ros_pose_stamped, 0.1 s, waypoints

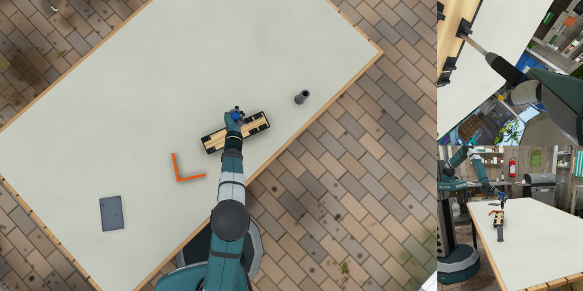R 678 -255 209, 50 -82 -29, 79 57 -24, 0, tips 36 63 103, 19 35 71, 5 36 69. Base. Camera 432 -86 1386, 11 -3 -99, -22 -98 1
pose: {position: {x: 0.6780, y: -0.2552, z: 0.2094}, orientation: {x: 0.298, y: 0.745, z: -0.356, w: 0.479}}
gripper: {position: 0.0000}
thumb: {thumb_x: 0.0357, thumb_y: 0.0627, thumb_z: 0.1026}
index: {index_x: 0.0195, index_y: 0.0349, index_z: 0.0710}
middle: {middle_x: 0.0054, middle_y: 0.0360, middle_z: 0.0691}
base: {forward: 0.0000, left: 0.0000, turn_left: 0.000}

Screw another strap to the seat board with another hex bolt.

pose: {position: {x: 0.6771, y: -0.2574, z: 0.2048}, orientation: {x: 0.296, y: 0.744, z: -0.355, w: 0.482}}
thumb: {thumb_x: 0.0342, thumb_y: 0.0660, thumb_z: 0.1010}
index: {index_x: 0.0207, index_y: 0.0460, index_z: 0.0580}
middle: {middle_x: 0.0055, middle_y: 0.0450, middle_z: 0.0543}
base: {forward: -0.0002, left: 0.0000, turn_left: 0.001}
